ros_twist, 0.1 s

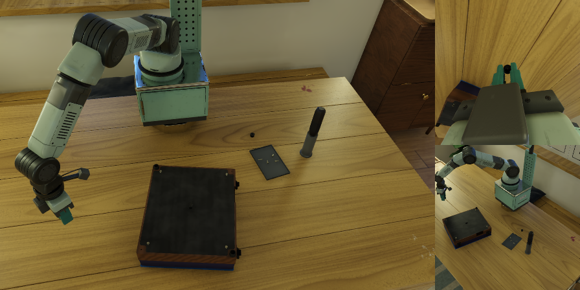R 484 -355 113, 0 0 -100, -83 -56 0, 16. Camera 1063 -76 973, -66 17 -73, 20 98 5

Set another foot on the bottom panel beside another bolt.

twist: {linear: {x: 0.132, y: 0.173, z: 0.026}, angular: {x: 0.03, y: -0.01, z: 0.27}}
gripper: {position: 0.000}
